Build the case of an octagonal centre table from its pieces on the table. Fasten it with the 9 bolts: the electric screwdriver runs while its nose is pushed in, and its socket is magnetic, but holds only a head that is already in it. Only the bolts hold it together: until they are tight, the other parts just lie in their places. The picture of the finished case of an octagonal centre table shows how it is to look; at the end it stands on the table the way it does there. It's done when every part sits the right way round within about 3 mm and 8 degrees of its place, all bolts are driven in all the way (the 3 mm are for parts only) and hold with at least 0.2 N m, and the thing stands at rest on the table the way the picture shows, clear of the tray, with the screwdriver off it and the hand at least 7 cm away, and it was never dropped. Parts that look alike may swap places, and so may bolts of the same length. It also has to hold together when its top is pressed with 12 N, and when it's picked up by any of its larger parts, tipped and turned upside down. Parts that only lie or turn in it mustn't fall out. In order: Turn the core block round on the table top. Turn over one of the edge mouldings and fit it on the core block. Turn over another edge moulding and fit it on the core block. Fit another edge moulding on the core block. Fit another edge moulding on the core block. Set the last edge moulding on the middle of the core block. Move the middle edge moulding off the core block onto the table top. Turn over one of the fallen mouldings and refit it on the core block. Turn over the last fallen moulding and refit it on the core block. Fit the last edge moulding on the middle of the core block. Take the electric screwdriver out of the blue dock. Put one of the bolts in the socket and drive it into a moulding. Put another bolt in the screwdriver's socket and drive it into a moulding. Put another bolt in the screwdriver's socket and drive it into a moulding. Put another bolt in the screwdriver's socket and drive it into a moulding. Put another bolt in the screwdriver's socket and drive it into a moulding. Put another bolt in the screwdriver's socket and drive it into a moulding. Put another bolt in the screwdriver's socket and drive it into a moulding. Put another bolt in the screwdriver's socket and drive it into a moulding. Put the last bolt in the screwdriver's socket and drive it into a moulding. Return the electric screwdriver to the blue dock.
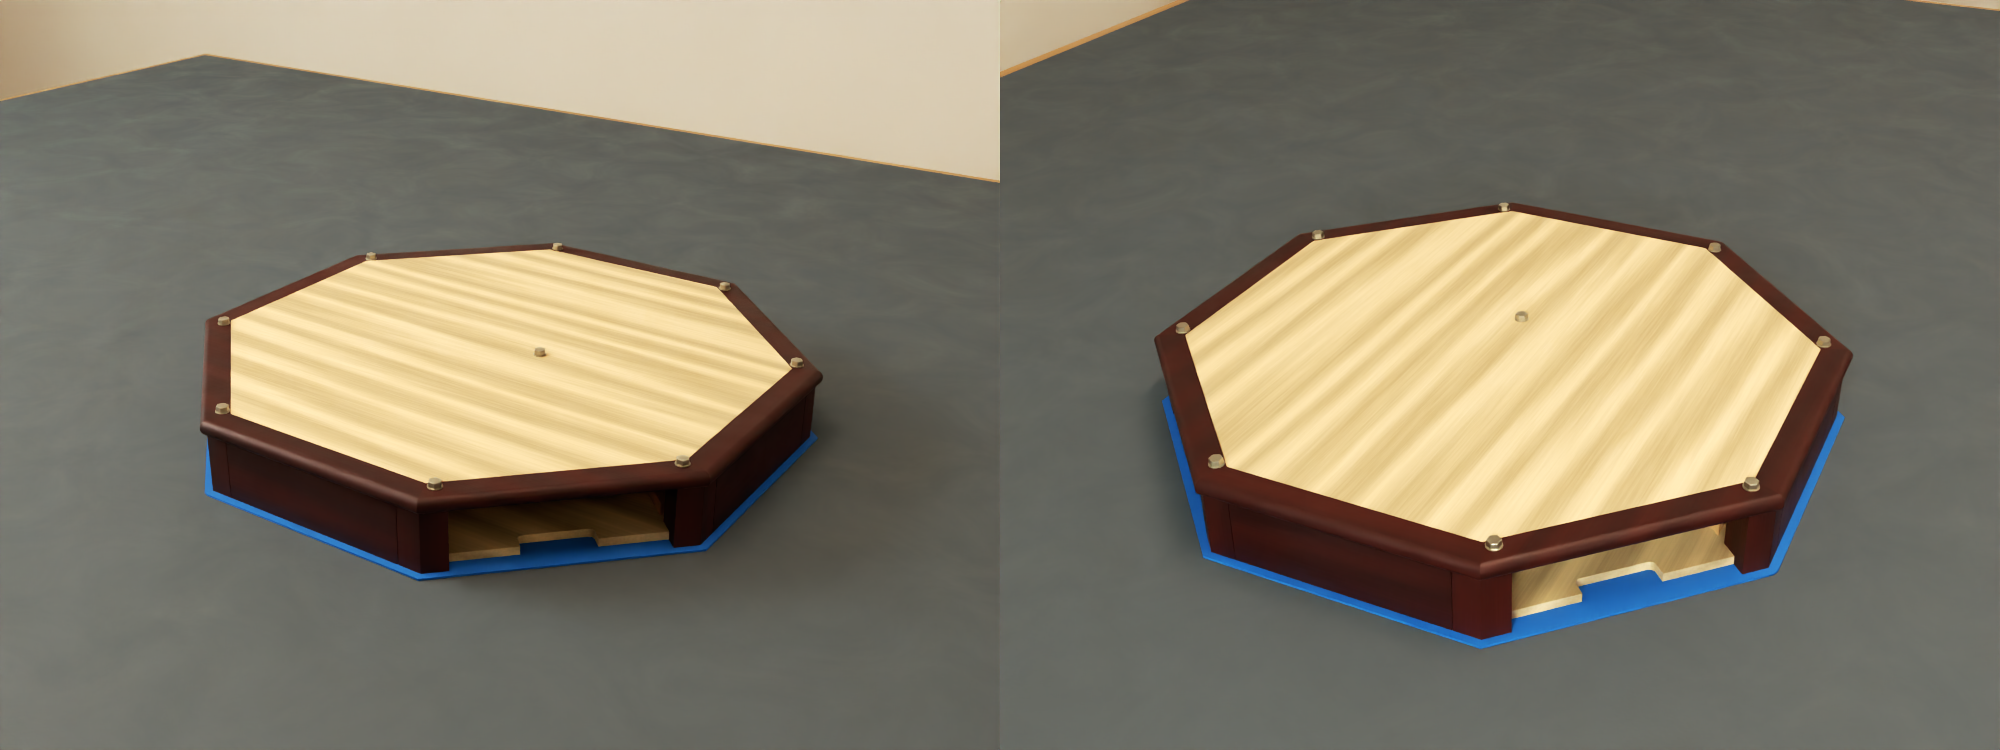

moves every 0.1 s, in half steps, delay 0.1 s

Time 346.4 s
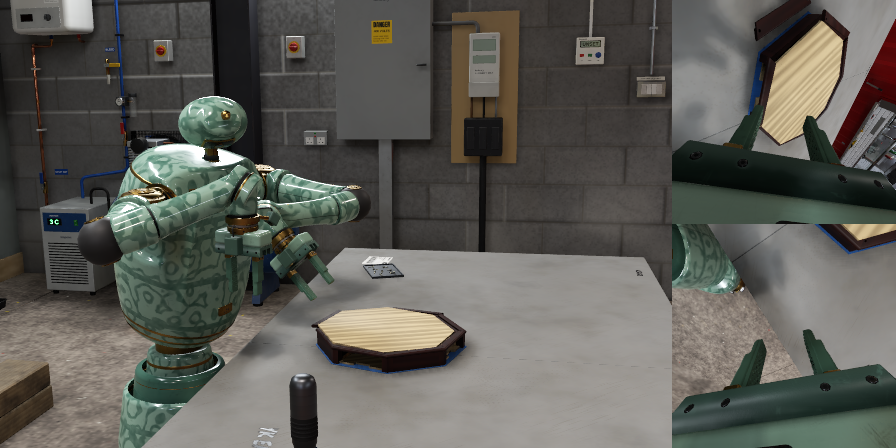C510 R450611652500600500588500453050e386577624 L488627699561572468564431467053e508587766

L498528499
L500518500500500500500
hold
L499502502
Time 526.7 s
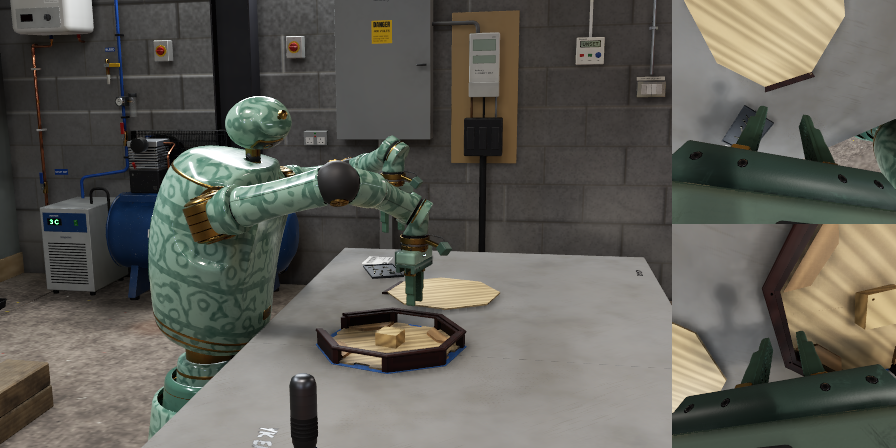C510 R543634710499600499453499412033e498554659 L536611800499600500415499447043e507577863

R499482502
hold
hold
hold
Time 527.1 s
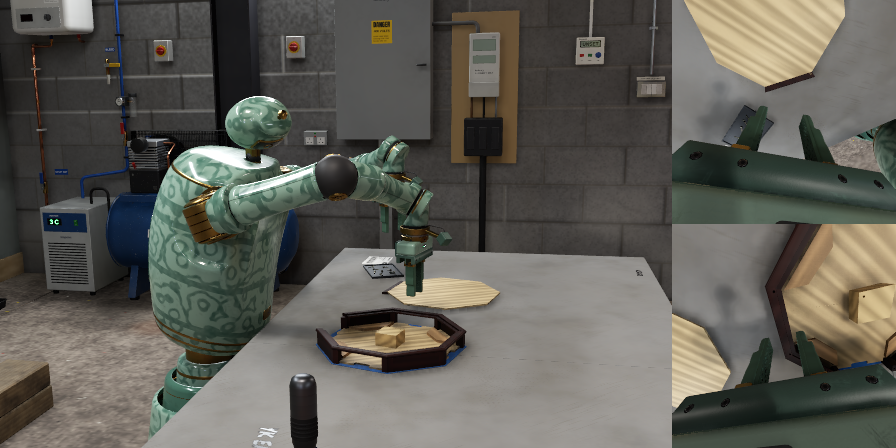C510 R543631711499600499453499412033e497553659 L536611800499600500415499447043e507577863

hold
hold
R500498500
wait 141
B500503497
B500512491
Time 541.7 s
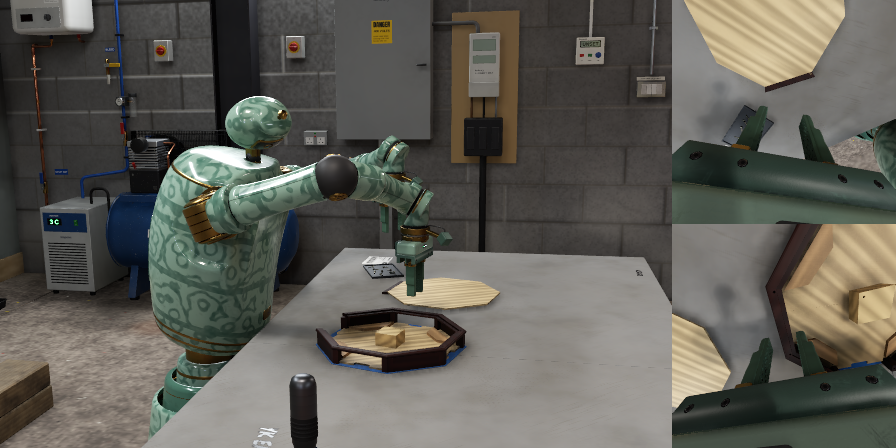C510 R543631710499600499452499412033e497553660 L536611800499600500415499447043e507577863

B500524482
B500535474
L500500504 B501543468
B501549463
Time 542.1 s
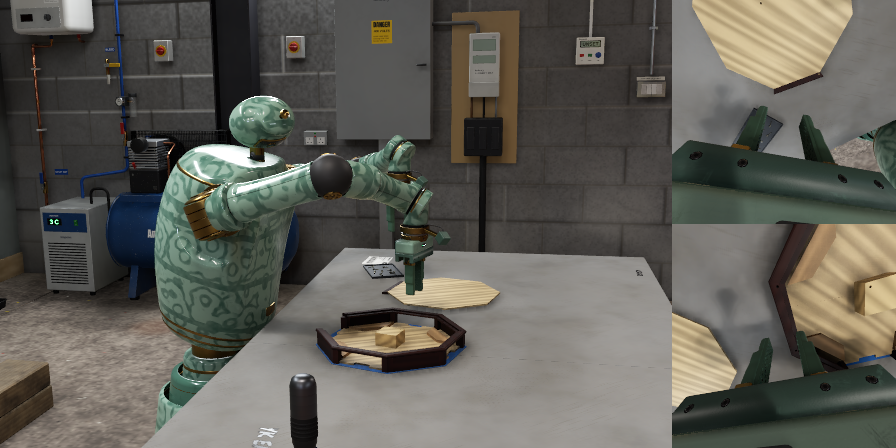C510 R543630715499600500446499416033e494553667 L543611805499600500412499453043e519577869

B501553460
B501553460
B501550462
B501545466
